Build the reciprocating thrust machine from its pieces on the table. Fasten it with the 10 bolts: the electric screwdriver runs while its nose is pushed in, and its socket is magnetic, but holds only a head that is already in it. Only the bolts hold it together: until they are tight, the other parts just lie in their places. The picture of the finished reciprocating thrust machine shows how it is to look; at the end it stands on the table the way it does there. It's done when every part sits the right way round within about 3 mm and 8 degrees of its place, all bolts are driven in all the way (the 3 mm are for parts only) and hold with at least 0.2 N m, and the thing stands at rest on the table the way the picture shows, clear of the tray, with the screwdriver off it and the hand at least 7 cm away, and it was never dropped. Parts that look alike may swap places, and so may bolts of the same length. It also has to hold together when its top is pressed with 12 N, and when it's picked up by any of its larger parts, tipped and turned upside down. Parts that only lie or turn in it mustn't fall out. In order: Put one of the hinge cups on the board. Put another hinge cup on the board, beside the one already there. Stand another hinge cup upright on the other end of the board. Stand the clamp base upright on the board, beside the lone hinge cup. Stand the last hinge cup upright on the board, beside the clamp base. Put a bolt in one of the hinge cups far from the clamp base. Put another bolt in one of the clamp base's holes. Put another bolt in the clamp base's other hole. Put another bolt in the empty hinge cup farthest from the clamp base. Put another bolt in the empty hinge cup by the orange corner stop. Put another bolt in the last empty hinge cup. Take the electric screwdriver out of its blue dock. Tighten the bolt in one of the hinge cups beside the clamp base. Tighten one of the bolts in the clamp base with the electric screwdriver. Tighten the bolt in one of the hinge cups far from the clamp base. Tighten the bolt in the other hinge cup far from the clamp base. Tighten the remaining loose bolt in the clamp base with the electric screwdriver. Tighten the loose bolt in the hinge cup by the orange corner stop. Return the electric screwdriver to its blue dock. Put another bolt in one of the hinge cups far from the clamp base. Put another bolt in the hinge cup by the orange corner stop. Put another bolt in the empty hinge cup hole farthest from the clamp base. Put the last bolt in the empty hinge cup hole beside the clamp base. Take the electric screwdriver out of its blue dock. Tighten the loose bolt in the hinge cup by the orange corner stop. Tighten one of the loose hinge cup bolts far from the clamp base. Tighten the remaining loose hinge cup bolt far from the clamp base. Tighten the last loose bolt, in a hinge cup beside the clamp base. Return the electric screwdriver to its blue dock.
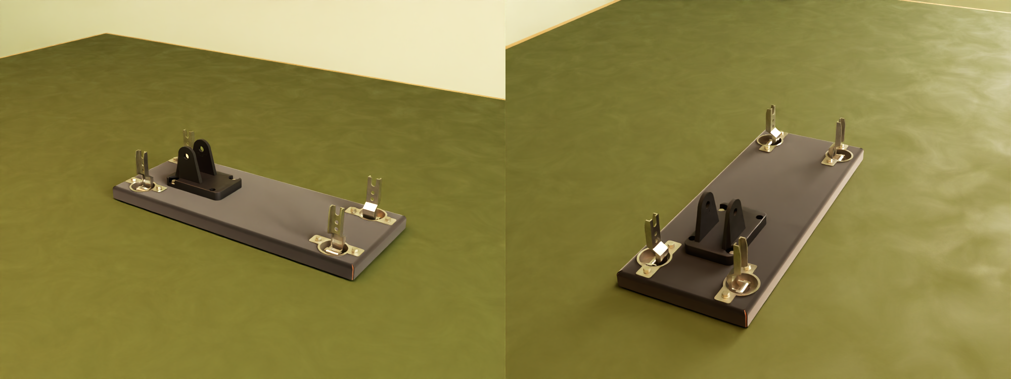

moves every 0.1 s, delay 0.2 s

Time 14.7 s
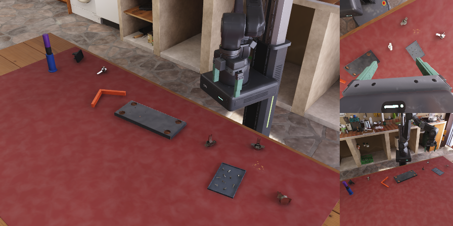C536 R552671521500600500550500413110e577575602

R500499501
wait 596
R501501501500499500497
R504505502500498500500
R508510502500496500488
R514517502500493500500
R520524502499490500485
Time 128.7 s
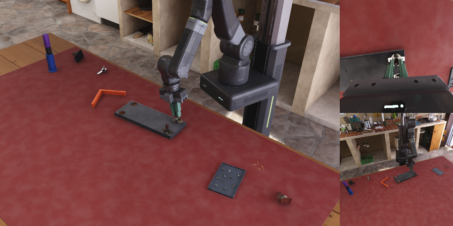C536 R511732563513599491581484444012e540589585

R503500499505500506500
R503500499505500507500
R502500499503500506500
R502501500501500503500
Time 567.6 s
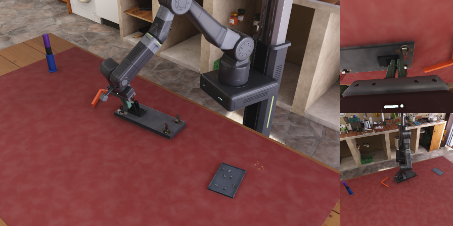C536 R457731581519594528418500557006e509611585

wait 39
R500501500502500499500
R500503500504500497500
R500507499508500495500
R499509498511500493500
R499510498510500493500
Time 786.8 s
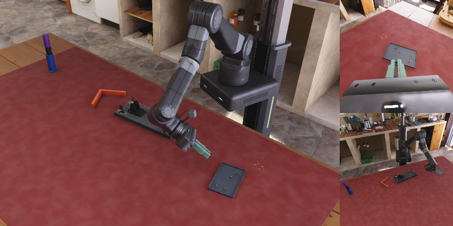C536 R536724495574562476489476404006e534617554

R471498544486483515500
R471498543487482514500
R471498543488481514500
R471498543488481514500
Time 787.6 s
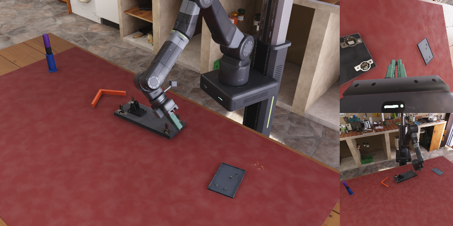C536 R511722533554582482553450431006e529602574

R472499544492478514500
R471498544493478513500
R470497544493478513500
R470497543494477513500
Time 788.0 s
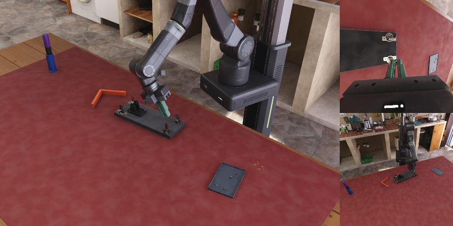C536 R498722552541590486581456460006e527596584

R470496543495477513500
R470496543496477512500
R470497543497477512500
R470497542498476512500
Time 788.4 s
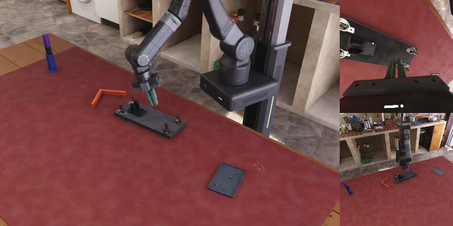C536 R485720571528595489596471495006e526593594

R470497542499476512500
R470498542499477511500
R472499541500478511500
R476502535501480509500
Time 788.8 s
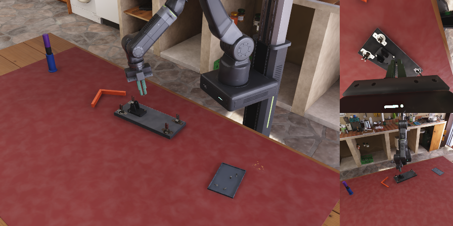C536 R472719590515599494594488531006e524591602

R482507527501484507500
R488514518501490505500
R493519511501494503500
R497520505500497502500
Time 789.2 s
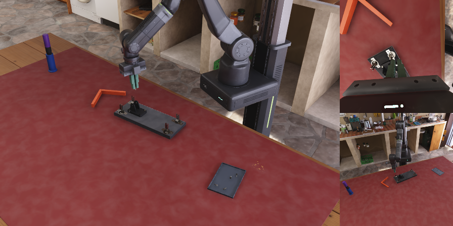C536 R463721604504600497583498555006e521591609

R500517502
R502512500
R502507500
R501503500
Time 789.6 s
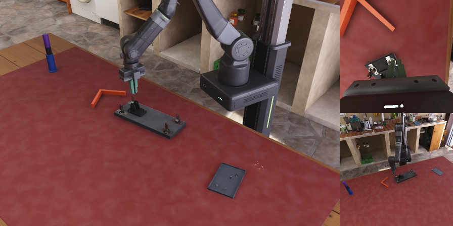C536 R461730606502600497581500558006e514596608

R500500500
hold
hold
hold
hold
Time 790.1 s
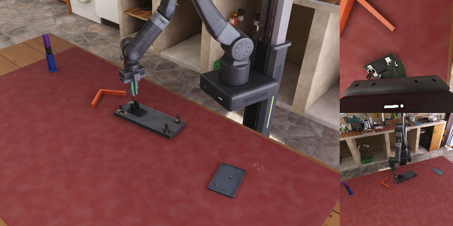C536 R461731606502600497581500558006e514597608

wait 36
R499500498
R496502496
R492505493
R489507491
R489508491
R493508494
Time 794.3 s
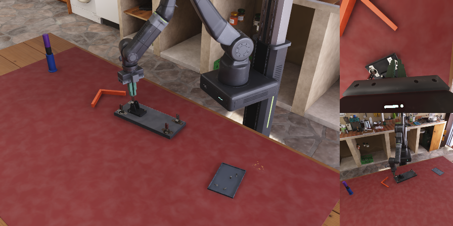C536 R459732604502600497581500558006e512598607

R497506497
R499504499
R501503500
R501502501
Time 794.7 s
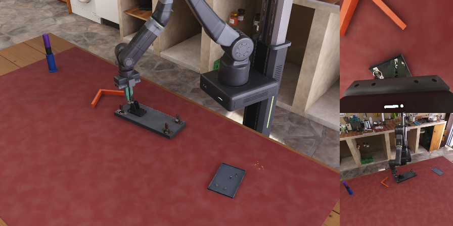C536 R455736601502600497581500558006e509602605

R501502501
hold
R501500500
R501500499
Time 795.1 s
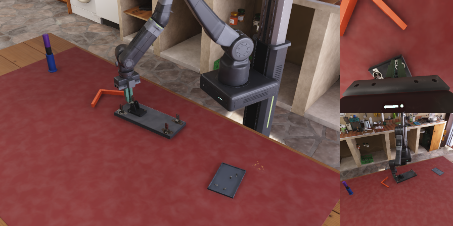C536 R455737601502600497581500558006e508603605

hold
R502499499
R502499499
hold
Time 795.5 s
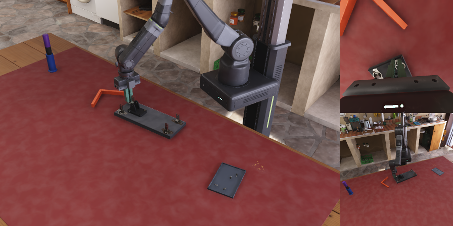C536 R455737601502600497581500558006e508603604

R501500500497501497500
R501501500493501494500
R501502501490500493500
R500502501489500493500
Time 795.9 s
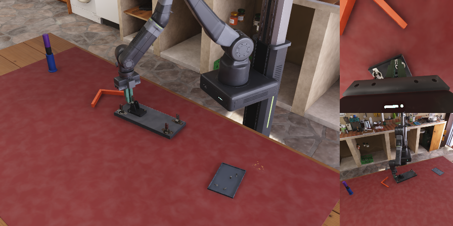C536 R456737601504600495582500558006e507603605

R500502501490500493500
R500502501491500494500
R500503502493500496500
R500503501495500497500
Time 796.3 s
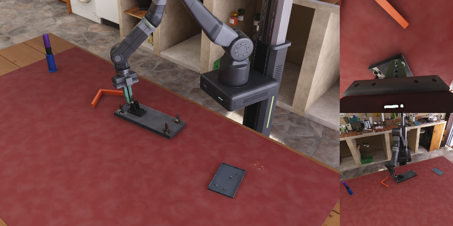C536 R456738601515597479582499558006e503606611

hold
hold
hold
hold
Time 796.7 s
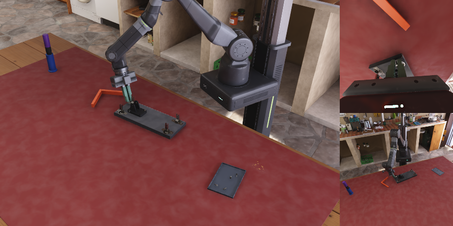C536 R455738601520593471582500557006e500608614

hold
hold
hold
hold
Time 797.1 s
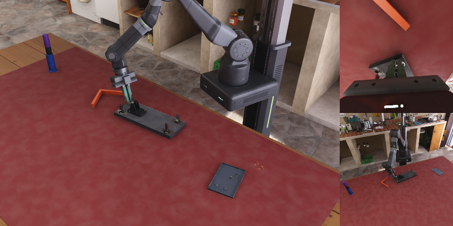C536 R455738601520594471582500557006e500608614

hold
R500501500503500502500
R500499500506500504500
R500498500510500507500
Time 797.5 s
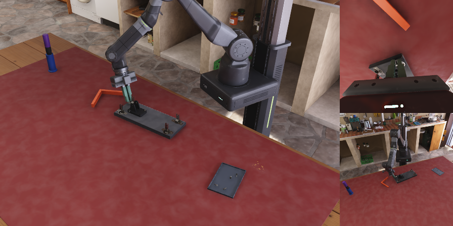C536 R455738601520594471582500557006e500608614

R501496500513500509500
R501497500514500510500
R501498499511500509500
R501499499507499506500
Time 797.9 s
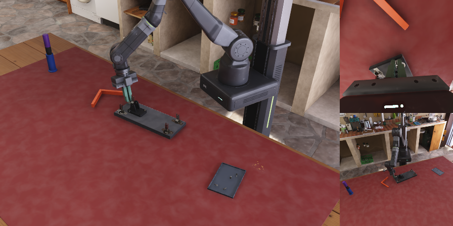C536 R455737601512598484582499557006e504605609

R500500500504500503500
R501502500
hold
hold
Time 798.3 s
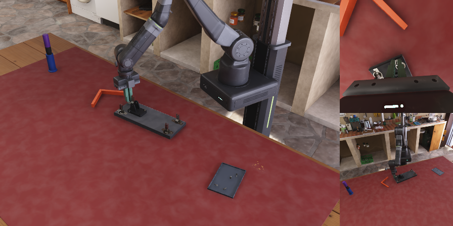C536 R455737601503600496582500558006e508603605

R501500499
hold
R501499499
R502499499
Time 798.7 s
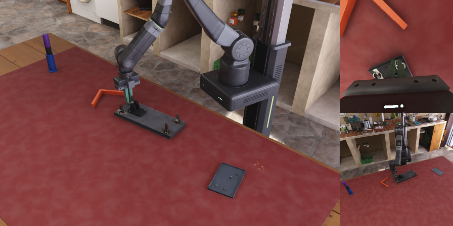C536 R455738601503600497582500557006e507603604

R502500499498500499500
R501501500494500496500
R501501501491500494500
R501501501490499493500
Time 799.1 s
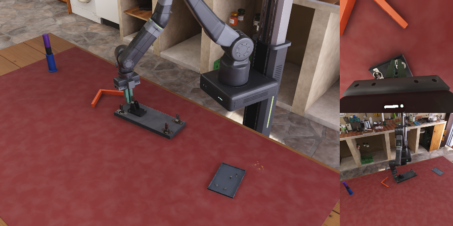C536 R455738601504600494582500557006e506604606

R501501501490499492500
R501501501490500493500
R500501501491500494500
R500501501494500496500
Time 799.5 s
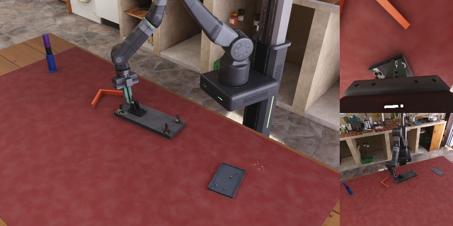C536 R455738601514597482581500558006e503606610

R501501501496500498500
R501499500
hold
hold
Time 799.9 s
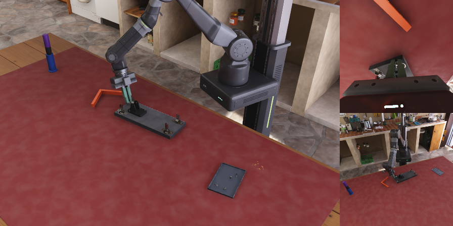C536 R455739601520594471581501558006e499609614

hold
hold
hold
hold
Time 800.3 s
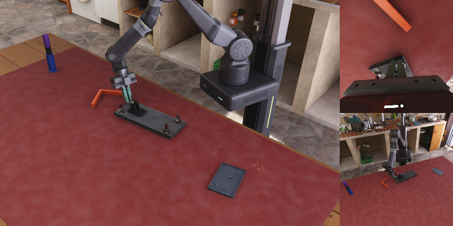C536 R455739601520594471581500558006e499609614

hold
R501499500
R501498500500500500514
R501498500500500500506
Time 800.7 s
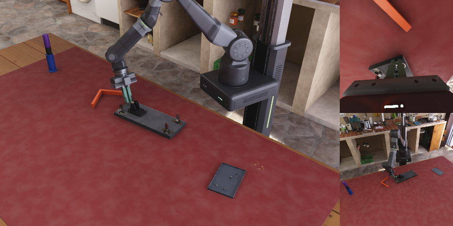C536 R455739601520594471581500558006e499609614

hold
hold
hold
R501498500
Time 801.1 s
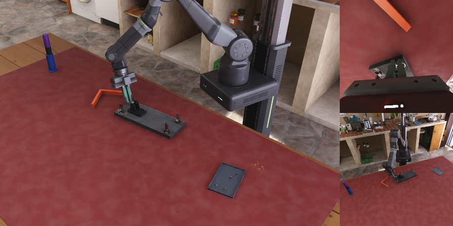C536 R455739601520594471581500558014e500609614

R501497500
R500493501
R500489502
R500483502
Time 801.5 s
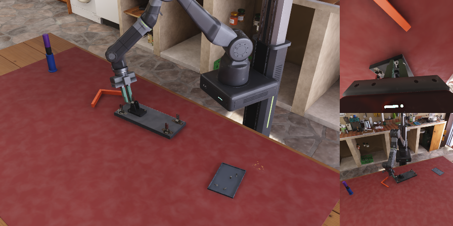C536 R455738601520594471581500558012e500608614

R500479502
R499481502
R499486502
R500492501
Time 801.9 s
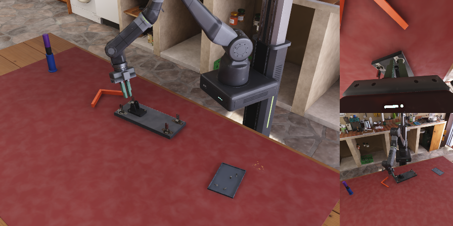C536 R454730602520594471581501558012e504604615

R501497501
hold
hold
hold
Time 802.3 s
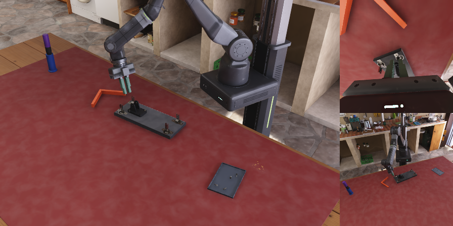C536 R454728603520594471581500558012e505603616

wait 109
R501497500
R501493500
R501485500
R501475500
R501468500
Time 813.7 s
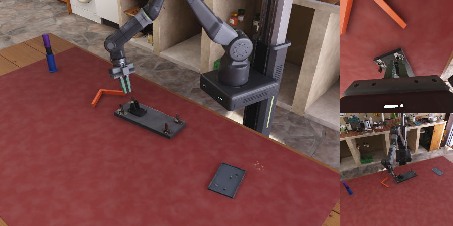C536 R454726603520594471581500558012e505602616

R501466499
R501470499
R501478500
R501487500
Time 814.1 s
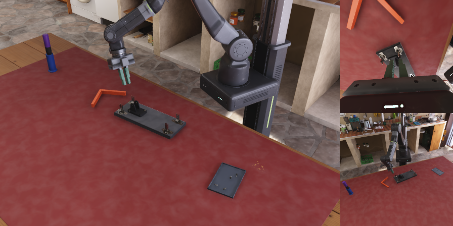C536 R454714603520594471582501558012e512596617

R501494500
hold
hold
hold
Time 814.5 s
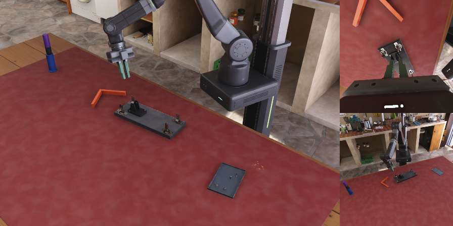C536 R454708603520594471581501558012e515594617

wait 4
B501498500
B503491500
B506483500
B508474500
B511466500
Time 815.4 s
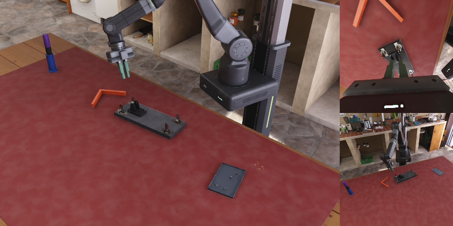C536 R453707604520594472581500558012e514594619

B514459500
B516453500
B517447500
B519443500
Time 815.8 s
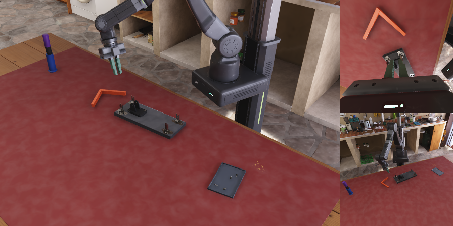C536 R440708616520594471581500558012e498594632

B520439500
B521437500
B522435500
B522435500
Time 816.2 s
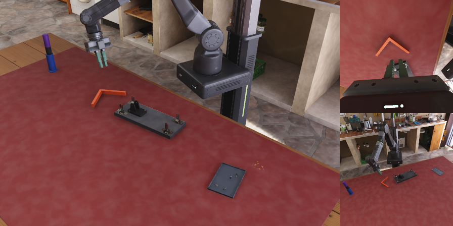C536 R422708632520594471581500558012e483594646

B521436500
B520439500
B519443500
B518447500
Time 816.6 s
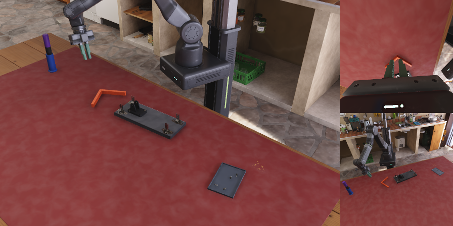C536 R397708655520594471581500558012e456594671

B516452500
B514458500
B512465500
B509473500
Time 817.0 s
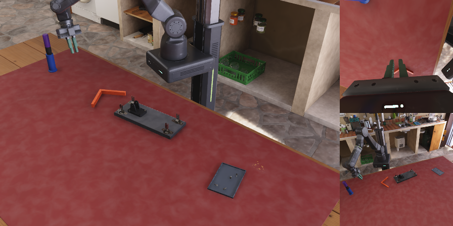C536 R379708671520594471581500558012e439594687

B506481500
B503490500
hold
hold
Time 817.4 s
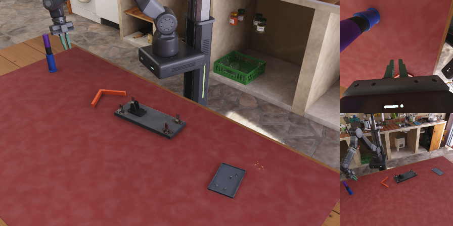C536 R371708678520594471581500558012e432594692

hold
hold
hold
hold
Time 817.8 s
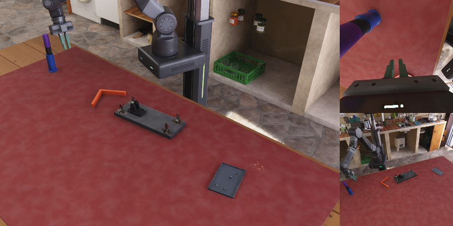C536 R371708678520594471581500558012e432594693

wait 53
R501498500500500500503
R498494501501501500500
R493487502503503501510
R487479504506506502500
R481472506508509502512
